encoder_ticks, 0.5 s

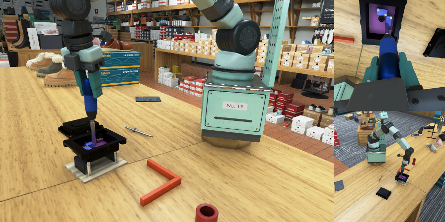R joints -33 44 14 86 -19 63 -22, 401 293 225, -5 -21 -98, 97 -23 0, 34. Camera 81 870 389, 17 -93 -32, -98 -19 4
1676,2553,2210,3022,1836,2766,1796,34

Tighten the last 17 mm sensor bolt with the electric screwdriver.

1677,2552,2211,3024,1837,2764,1796,24
